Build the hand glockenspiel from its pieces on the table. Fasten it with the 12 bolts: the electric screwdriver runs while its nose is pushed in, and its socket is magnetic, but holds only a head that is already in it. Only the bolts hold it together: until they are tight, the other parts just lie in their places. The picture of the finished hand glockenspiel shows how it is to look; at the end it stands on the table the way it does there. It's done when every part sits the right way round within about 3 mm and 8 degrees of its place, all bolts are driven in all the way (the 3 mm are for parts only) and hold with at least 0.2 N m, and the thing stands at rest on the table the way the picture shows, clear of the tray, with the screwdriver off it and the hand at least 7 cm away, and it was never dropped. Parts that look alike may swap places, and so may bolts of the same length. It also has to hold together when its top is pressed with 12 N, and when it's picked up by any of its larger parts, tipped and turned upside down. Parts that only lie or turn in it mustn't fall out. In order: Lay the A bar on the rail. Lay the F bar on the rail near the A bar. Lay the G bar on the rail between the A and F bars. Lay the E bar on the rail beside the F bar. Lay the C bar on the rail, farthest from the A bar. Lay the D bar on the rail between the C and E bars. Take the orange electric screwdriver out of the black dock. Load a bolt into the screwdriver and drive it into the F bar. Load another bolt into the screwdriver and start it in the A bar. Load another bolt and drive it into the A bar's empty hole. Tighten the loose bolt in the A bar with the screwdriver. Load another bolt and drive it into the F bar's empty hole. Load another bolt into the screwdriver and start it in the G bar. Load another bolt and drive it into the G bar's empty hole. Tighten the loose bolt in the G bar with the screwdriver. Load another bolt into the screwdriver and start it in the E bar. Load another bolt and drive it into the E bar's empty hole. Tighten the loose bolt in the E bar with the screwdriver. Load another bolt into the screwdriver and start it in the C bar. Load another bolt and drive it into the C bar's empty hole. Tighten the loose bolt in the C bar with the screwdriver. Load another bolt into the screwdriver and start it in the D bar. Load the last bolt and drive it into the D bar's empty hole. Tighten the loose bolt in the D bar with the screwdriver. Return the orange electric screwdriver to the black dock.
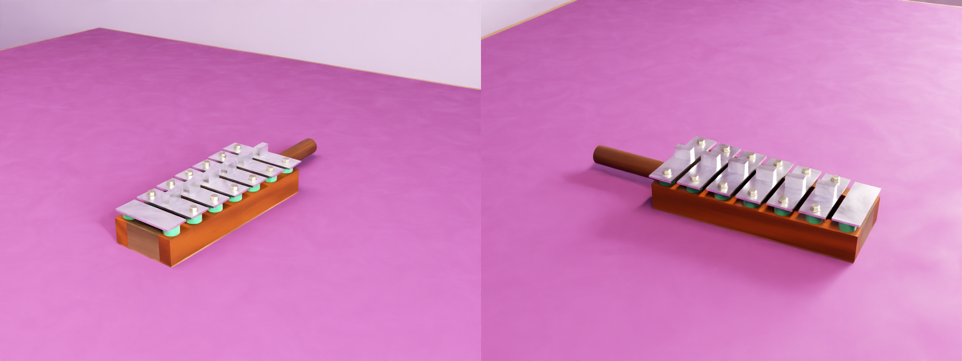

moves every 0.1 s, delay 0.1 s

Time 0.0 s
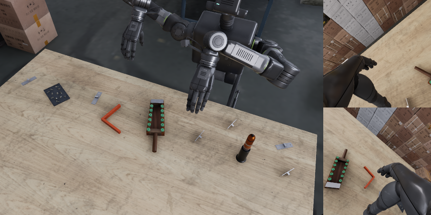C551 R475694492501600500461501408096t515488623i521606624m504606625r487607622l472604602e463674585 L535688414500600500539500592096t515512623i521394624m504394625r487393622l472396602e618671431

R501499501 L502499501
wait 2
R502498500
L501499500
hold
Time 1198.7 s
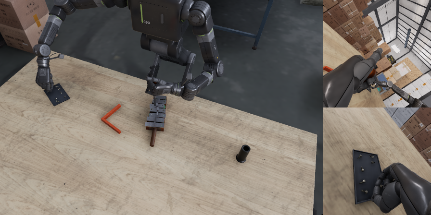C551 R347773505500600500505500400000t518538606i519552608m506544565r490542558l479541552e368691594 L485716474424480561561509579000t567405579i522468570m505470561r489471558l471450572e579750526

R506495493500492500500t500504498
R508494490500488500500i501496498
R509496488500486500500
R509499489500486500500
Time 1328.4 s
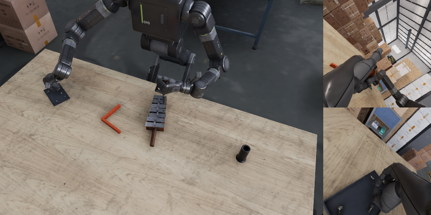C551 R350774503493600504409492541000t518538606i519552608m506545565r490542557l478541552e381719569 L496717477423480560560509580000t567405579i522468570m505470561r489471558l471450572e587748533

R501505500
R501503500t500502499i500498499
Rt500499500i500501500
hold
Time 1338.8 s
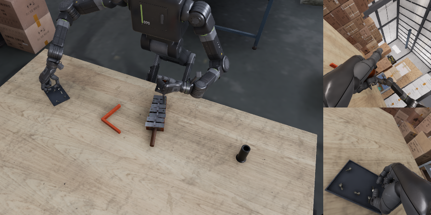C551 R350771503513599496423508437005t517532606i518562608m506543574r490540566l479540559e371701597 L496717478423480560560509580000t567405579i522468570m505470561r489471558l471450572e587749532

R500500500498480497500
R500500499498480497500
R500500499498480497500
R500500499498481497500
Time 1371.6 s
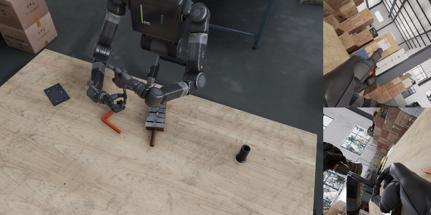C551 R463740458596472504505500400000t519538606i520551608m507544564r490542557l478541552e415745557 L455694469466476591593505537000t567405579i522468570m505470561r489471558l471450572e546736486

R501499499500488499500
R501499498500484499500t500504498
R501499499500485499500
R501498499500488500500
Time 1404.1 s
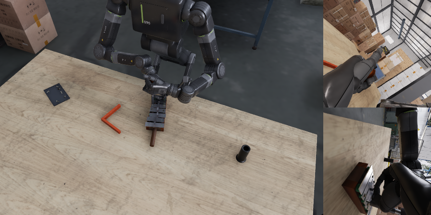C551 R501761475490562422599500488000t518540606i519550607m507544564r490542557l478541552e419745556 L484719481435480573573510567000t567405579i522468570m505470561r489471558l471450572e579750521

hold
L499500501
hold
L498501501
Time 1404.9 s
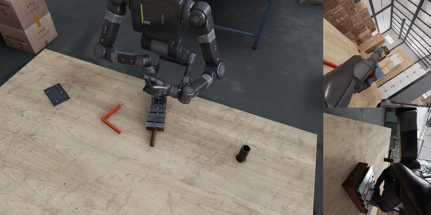C551 R501761475490562422599500488000t518540606i519550607m507544564r490542557l478541552e419745556 L484720480435480573573510567000t567405579i522468570m505470561r489471558l471450572e579750522

L500499502
hold
L498499502
L497499501
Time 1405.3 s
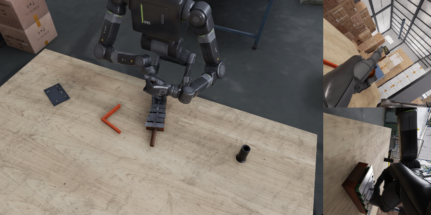C551 R501761475490562422599500488000t518540606i519550607m507544564r490542557l478541552e419745556 L484720481435480573573510567000t567405579i522468570m505470561r489471558l471450572e579750522

L497499500
L498499499
L500499499
hold
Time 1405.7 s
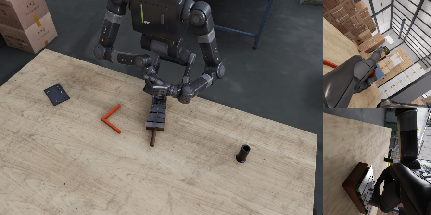C551 R501761475490562422599500488000t518540606i519550607m507544564r490542557l478541552e419745556 L484720481435480573573510567000t567405579i522468570m505470561r489471558l471450572e579750522

hold
L500500501
hold
hold
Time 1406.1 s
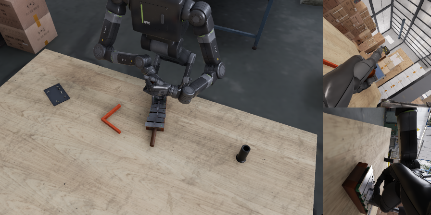C551 R501761475490562422599500488000t518540606i519550607m507544564r490542557l478541552e419745556 L484720481435480573573510567000t567405579i522468570m505470561r489471558l471450572e579750522

hold
hold
hold
hold
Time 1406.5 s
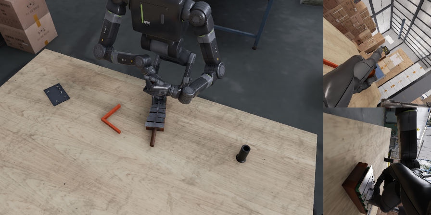C551 R501761475490562422599500488000t518540606i519550607m507544564r490542557l478541552e419745556 L484720481435479573573510567000t567405579i522468570m505470561r489471558l471450572e579750522

hold
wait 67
L499500502
L499500503
L499500502
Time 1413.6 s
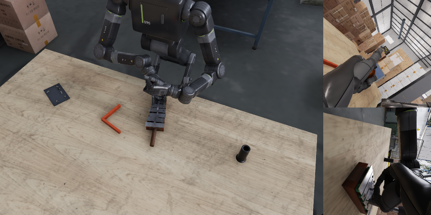C551 R501761475490562422599500488000t518540606i519550607m507544564r490542557l478541552e419745556 L484721481435480573573510567000t567405579i522468570m505470561r489471558l471450572e579750522

L499500501
L499501500
L499501500
hold
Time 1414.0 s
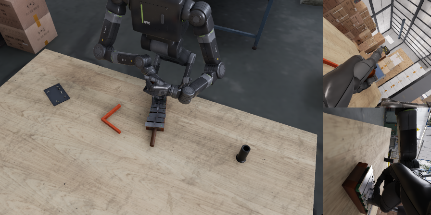C551 R501761475490562422599500488000t518540606i519550607m507544564r490542557l478541552e419745556 L484721481435479573573510567000t567405579i522468569m505470561r489471558l471450572e579750523

L500500500
L500500501
L500500502
L499500502500499499500
L498500502
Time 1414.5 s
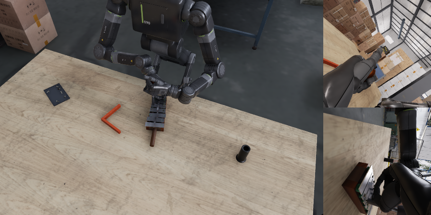C551 R501761475490562422599500488000t518540606i519550607m507544564r490542557l478541552e419745556 L484721481435480573573510568000t567405579i522468569m505470561r489471558l471450572e579750523

L497499501
L497499500
L498499499
L499499498
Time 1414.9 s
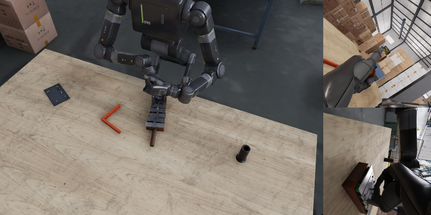C551 R501761475490562422599500488000t518540606i519550607m507544564r490542557l478541552e419746556 L484721481435480573573510568000t567405579i522468569m505470561r489471558l471450572e579750523

L500499499
hold
L500499501
hold
hold
L499499501
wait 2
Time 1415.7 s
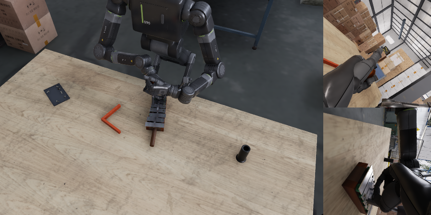C551 R501761475490562422599500488000t518540606i519550607m507544564r490542557l478541552e419745556 L484721481435480573573510568000t567405579i522468569m505470561r489471558l471450572e579750523

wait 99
L499500501
R499500500 L499501501
R498501499 L499503501
R498502499 L499505500
R498504499 L498506500
R499505499 L498506500
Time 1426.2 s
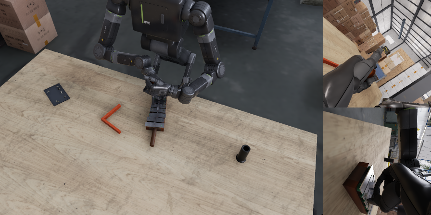C551 R501762475490562422599500488000t518540606i519550607m507544564r490542557l478541552e418745556 L484722481435481573573510568000t567405579i522468569m505470561r489471558l471450572e579750523

R500504499
R500504499 L499505500
R499505499
R499505499
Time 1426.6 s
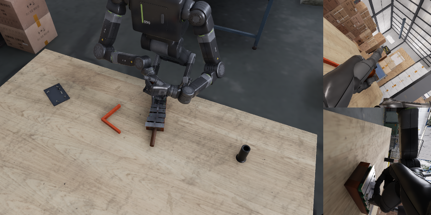C551 R501763475490561421599500488000t518539606i520549607m507544564r490542557l478541552e418746556 L484723482434482573573510568000t567405579i522468569m505470561r489471558l471450572e579750523

hold
L499505499
hold
hold
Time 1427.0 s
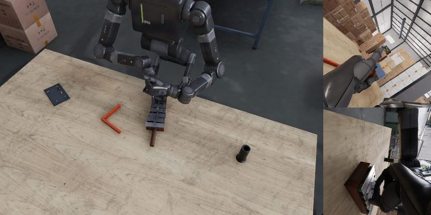C551 R501763475490561421599500488000t518539606i520549607m507544564r490542557l478541552e418746556 L483723482434482573573510568000t567405579i522468569m505470561r489471558l471450572e579750523

hold
L500505498
hold
hold
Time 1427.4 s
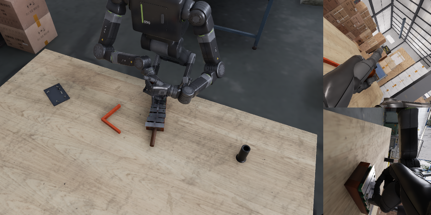C551 R501763475490561421599500488000t518539606i520549607m507544564r490542557l478541552e418746556 L484723482434482573573510568000t567405579i522468569m505470561r489471558l471450572e579750523

L500505498
hold
L500505499
hold
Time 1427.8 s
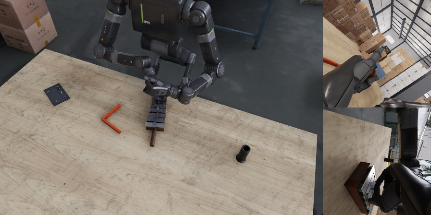C551 R501763474490561421599500488000t518539606i520549607m507544564r490542557l478541552e418746556 L484723482434482573573510568000t567405579i522468569m505470561r489471558l471450572e579750523

hold
hold
hold
hold
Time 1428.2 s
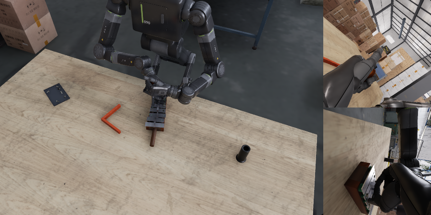C551 R501763474491561421599500488000t518539606i520549607m507544564r490542557l478541552e418746556 L484723482434482573573510568000t567405579i522468569m505470561r489471558l471450572e579750523

hold
hold
hold
hold
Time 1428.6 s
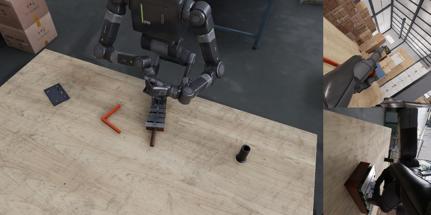C551 R501763474491561422599500488000t518539606i520549607m507544564r490542557l478541552e418746556 L484724482434481573573510568000t567405579i522468569m505470561r489471558l471450572e579750524

hold
hold
hold
hold
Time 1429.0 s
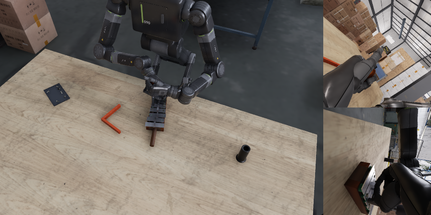C551 R501763474491561421599500488000t518539606i520549607m507544564r490542557l478541552e418746556 L484724482434481573573510568000t568406579i522468570m505470561r489471559l471450572e579750524

hold
hold
hold
hold
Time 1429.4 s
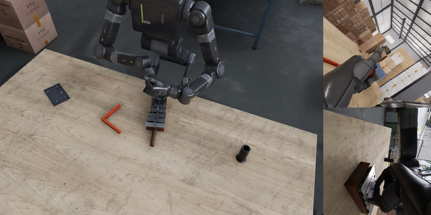C551 R501763474490561422599500488000t518539606i520549607m507544564r490542557l478541552e418746556 L484724482434481573573510568000t568406579i522468570m505470561r489471559l471450572e579750524

hold
hold
hold
hold
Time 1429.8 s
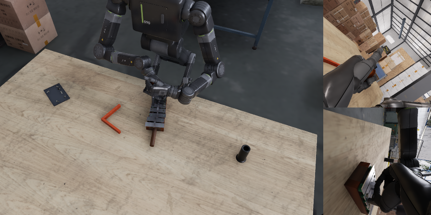C551 R501763474490561422599500488000t518539606i520549607m507544564r490542557l478541552e418746556 L484724482434481573573510568000t568406579i522468570m505470561r489471559l471450572e579750524

hold
hold
hold
hold
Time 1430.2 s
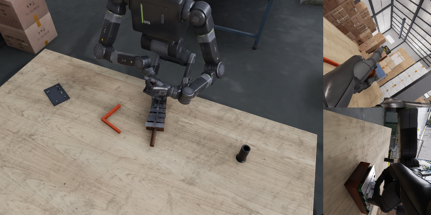C551 R501763474490561422599500488000t518539606i520549607m507544564r490542557l478541552e418746556 L484724482434481573573510568000t568406579i522468570m505470561r489471559l471450572e579750524

hold
hold
hold
hold
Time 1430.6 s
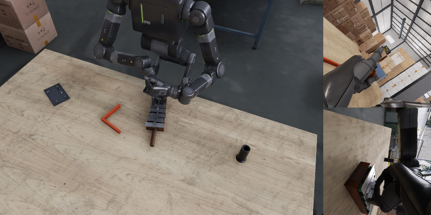C551 R501763474490561422599500488000t518539606i520549607m507544564r490542557l478541552e418746556 L484724482434481573573510568000t568406579i522468570m505470561r489471559l471450572e579750524

hold
hold
hold
hold
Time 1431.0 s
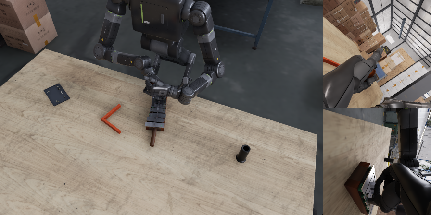C551 R501763474491561422599500488000t518539606i520549607m507544564r490542557l478541552e418746556 L484724482434481573573510568000t568406579i522468570m505470561r489471559l471450572e579750524

hold
hold
hold
hold
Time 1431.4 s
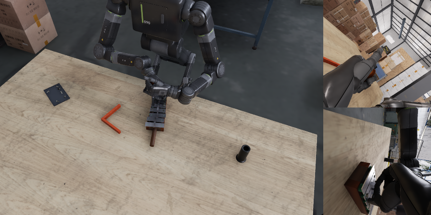C551 R501763474491561422599500488000t518539606i520549607m507544564r490542557l478541552e418746556 L484724482434481573573510568000t568406579i522468570m505470561r489471559l471450572e579750523

hold
hold
hold
hold
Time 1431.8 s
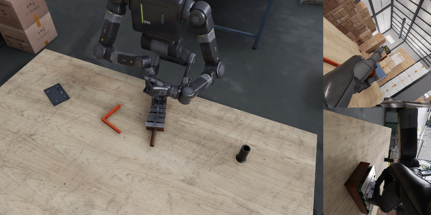C551 R501763474491561422599500488000t518539606i520549607m507544564r490542557l478541552e418746556 L484724482434481573573510568000t568406579i522468570m505470561r489471559l471450572e579750523

hold
hold
hold
hold
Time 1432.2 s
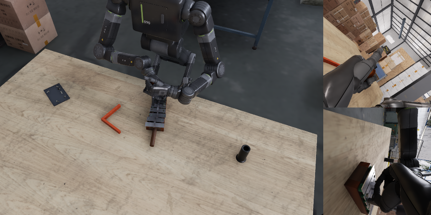C551 R501763474490561422599500488000t518539606i520549607m507544564r490542557l478541552e418746556 L484724482434482573573510568000t568406579i522468570m505470561r489471559l471450572e579750524

hold
hold
hold
hold
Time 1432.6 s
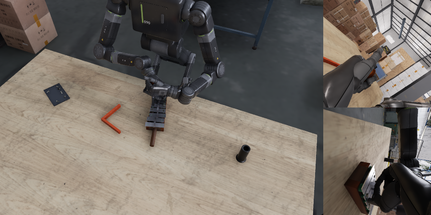C551 R501763474491561422599500488000t518539606i520549607m507544564r490542557l478541552e418746556 L484724482434482573573510568000t568406579i522468570m505470561r489471559l471450572e579750524

hold
hold
hold
hold
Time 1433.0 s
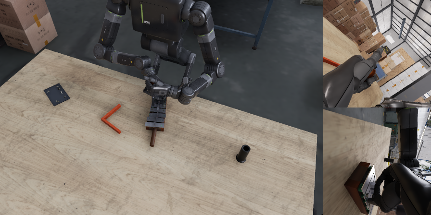C551 R501763474491561422599500488000t518539606i520549607m507544564r490542557l478541552e418746556 L484724482434482573573510568000t568406579i522468570m505470561r489471559l471450572e579750524

hold
hold
hold
L499503499
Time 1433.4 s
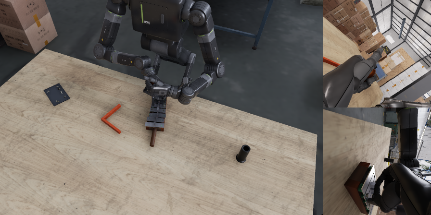C551 R501763474491561422599500488000t518539606i520549607m507544564r490542557l478541552e418746556 L484724482434482573573510568000t568406579i522468570m505470561r489471559l471450572e579750524

R499504499 L499501499
R499503499 L500498500
L500493500
L500490500
